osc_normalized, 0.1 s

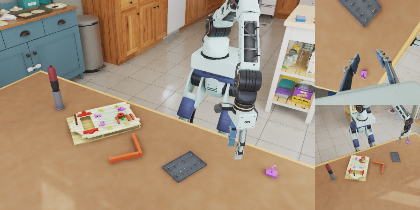R 545 310 92, 0 0 -100, -78 -63 0, 60. Base. Camera 1343 484 773, -71 -45 -54, -54 84 0

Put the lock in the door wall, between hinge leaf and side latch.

[-0.026, 0.130, -0.001, 0.000, -0.001, 0.096, 0.13, 0.000, 0.000, 0.000]
